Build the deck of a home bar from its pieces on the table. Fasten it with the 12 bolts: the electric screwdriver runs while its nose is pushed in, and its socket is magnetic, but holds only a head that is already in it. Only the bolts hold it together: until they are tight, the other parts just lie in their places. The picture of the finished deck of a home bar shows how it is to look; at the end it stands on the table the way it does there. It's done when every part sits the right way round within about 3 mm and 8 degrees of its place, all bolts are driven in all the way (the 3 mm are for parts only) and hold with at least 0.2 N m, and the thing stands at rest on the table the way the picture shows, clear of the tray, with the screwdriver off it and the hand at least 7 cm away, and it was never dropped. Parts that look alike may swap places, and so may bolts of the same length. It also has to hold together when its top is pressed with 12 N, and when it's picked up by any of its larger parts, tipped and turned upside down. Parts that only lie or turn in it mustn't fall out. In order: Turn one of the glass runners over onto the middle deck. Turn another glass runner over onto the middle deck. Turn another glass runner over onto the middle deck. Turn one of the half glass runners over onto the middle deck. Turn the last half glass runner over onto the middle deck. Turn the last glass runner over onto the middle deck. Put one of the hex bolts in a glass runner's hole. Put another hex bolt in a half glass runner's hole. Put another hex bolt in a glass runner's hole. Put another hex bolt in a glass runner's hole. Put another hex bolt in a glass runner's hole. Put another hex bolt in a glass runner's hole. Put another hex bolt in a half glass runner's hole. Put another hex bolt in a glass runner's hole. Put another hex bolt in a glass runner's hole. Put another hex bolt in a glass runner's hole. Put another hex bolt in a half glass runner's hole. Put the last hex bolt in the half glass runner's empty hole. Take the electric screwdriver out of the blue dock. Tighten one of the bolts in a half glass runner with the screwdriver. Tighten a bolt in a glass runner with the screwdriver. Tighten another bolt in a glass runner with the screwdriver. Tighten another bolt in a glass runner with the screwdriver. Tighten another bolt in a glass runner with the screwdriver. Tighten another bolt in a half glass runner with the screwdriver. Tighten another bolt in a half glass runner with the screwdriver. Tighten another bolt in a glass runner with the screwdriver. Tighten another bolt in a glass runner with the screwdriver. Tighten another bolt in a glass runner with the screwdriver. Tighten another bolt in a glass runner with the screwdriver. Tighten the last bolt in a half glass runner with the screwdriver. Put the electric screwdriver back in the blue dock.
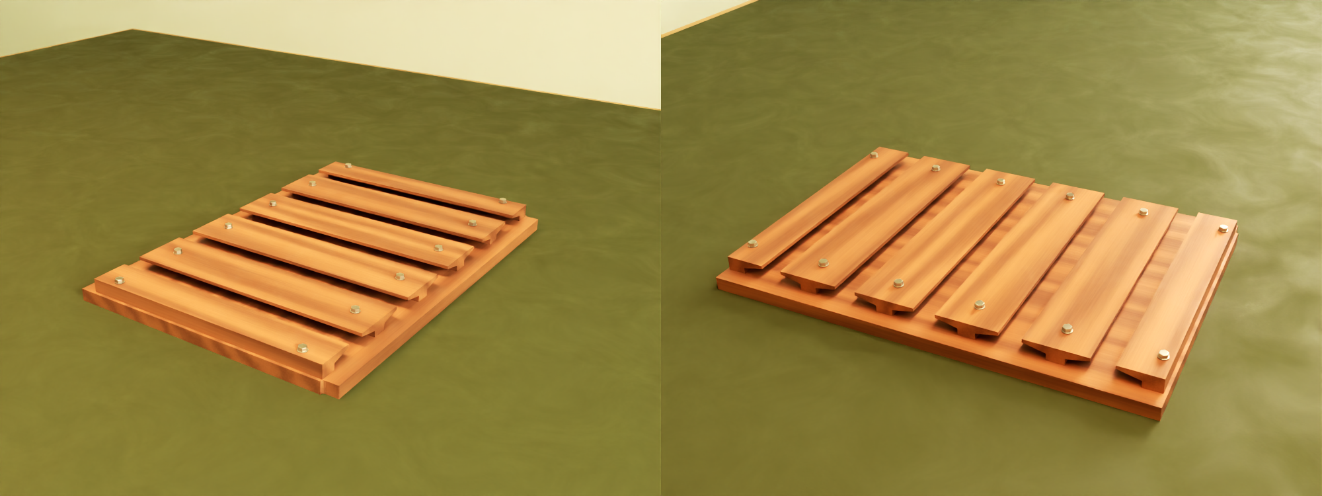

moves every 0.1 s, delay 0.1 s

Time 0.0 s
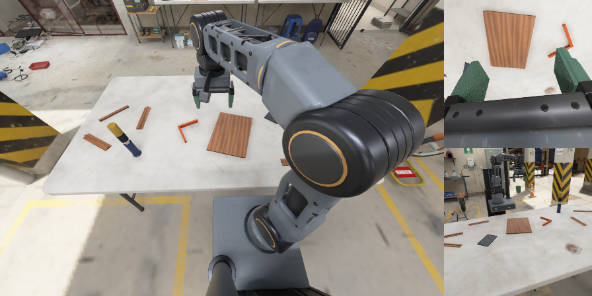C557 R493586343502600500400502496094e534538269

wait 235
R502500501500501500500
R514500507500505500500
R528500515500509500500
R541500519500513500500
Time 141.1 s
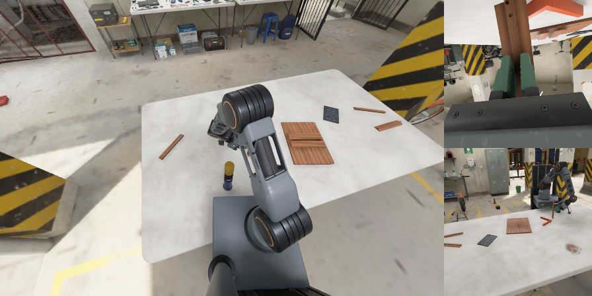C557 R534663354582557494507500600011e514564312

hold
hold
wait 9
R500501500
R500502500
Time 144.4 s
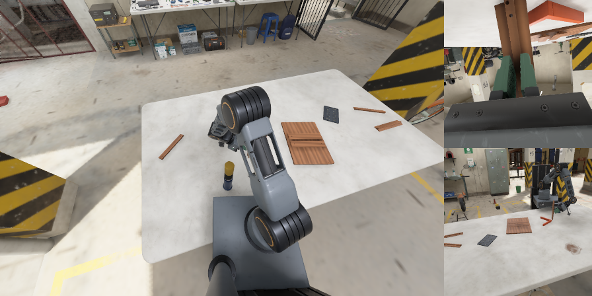C557 R534665354582557494507500600011e514566314

R500500501500500500540
R500500501500500500540
R500500500500500500540
R500500499500500500535
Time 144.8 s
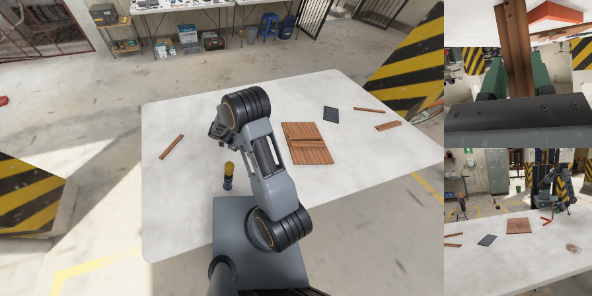C557 R534665354582557494507500600040e514566314

hold
hold
hold
hold
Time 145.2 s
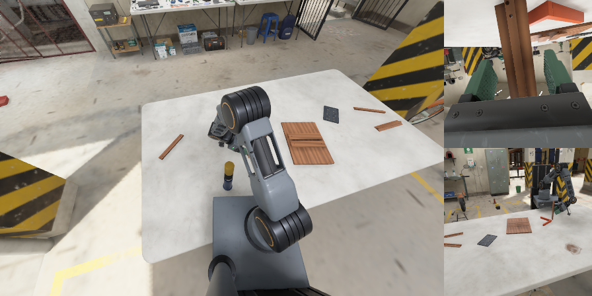C557 R534665354582557494507500600070e514566314

R500499501
R498490501500500502500
R497478500500500505500
R497472499501500510500
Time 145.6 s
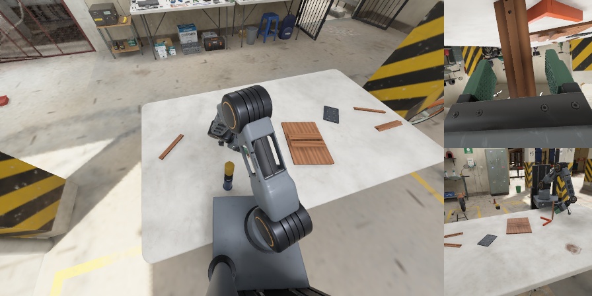C557 R533663354581559494507501600070e514565313

R498474500502500515500
R498479501502500518500
R499482501501500519500
R499484501501500520500
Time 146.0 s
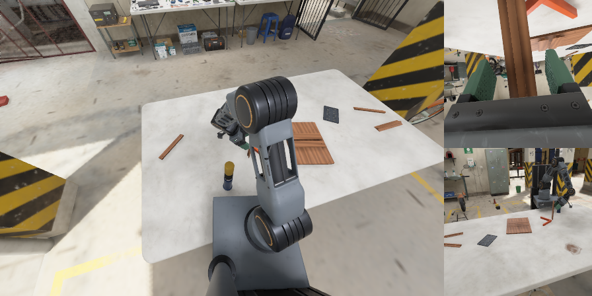C557 R532653354566575496506500600070e521554304

R500486500501500520500
R500488500501500519500
R501489500502500519500
R501490501502500520500
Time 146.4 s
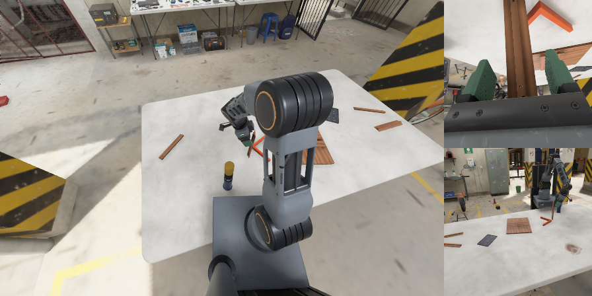C557 R532647354542591497506501600070e529547295

R502492500501500520500
R502494500501500519500
R503496500501500520500
R503497500502500520500
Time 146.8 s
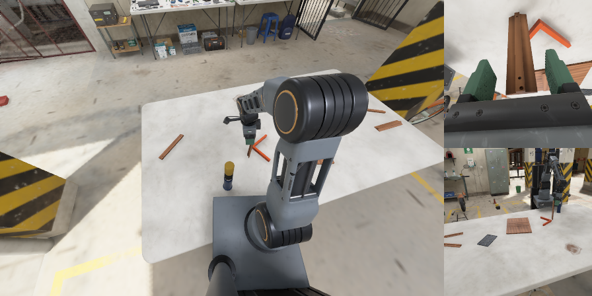C557 R533644354518598498506501600070e535543289

R503498500502500519500
R503500499501500519500
R504501500501500520500
R503503500501500520500
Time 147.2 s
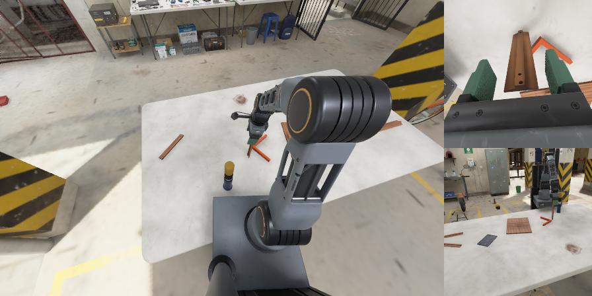C557 R534644353486599500506501600070e540542287

R502504500502500519500
R501505500502500519500
R501506500501500520500
R500507500501500520500
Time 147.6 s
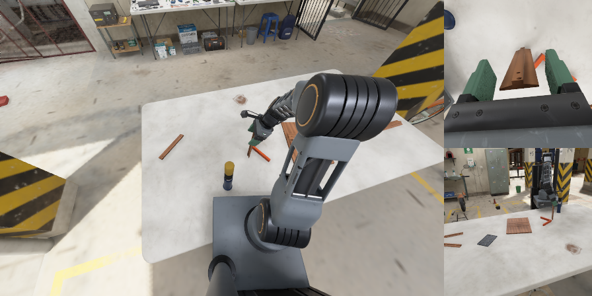C557 R534646354459591502506500600070e545543289

R500507500502500520500
R501508500502500519500
R501510501502500519500
R501511501501500520500
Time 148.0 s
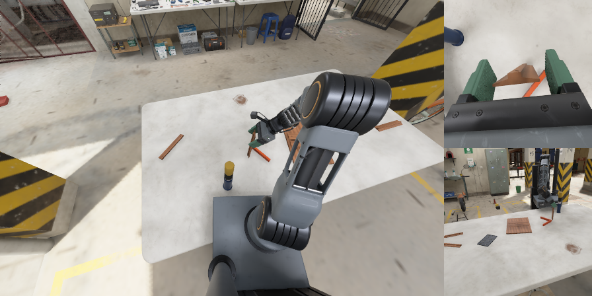C557 R535649354435576504506500600070e551547296

R501511500501500520500
R502511499502500520500
R502511500502500519500
R503511500501500519500
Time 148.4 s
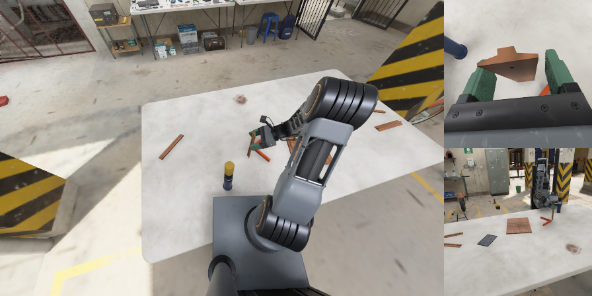C557 R535653354418557505506500600070e559555305

R503512500501500520489
R503513500502500519500
R502513500502500518500
R502511500501500516500
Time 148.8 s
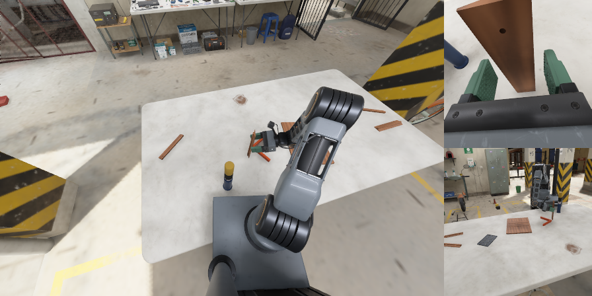C557 R536657354405532506506500600067e567567314

R502509500501500514500
R502505500500500508500
R500502500500500503500
hold
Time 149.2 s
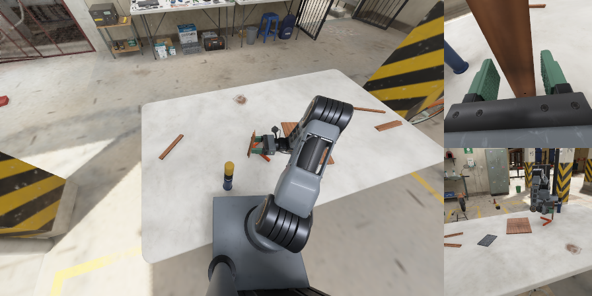C557 R537661354401513506506500600059e571577320

hold
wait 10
R500500500500500500477
hold
hold
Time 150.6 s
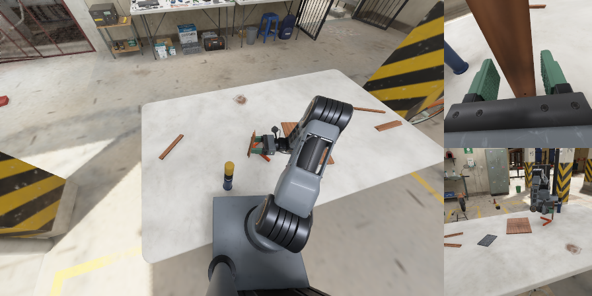C557 R537661354401513506506500600059e571578320

hold
hold
hold
hold
R502491500500500499492
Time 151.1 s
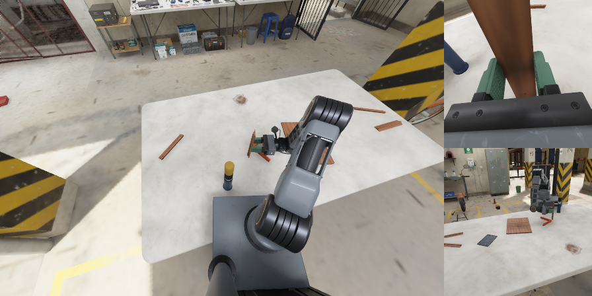C557 R537661354401513506506500600042e571578320

R504478500500500498500
R513470500500499493500
R525470499500499487500
R535476500499499483500
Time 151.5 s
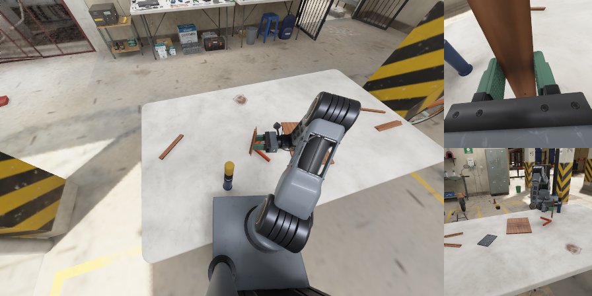C557 R538656354401515506506500600042e570571316

R538483500499499481500
R538490501499499481500
R539494501500499480500
R539497501500499480500
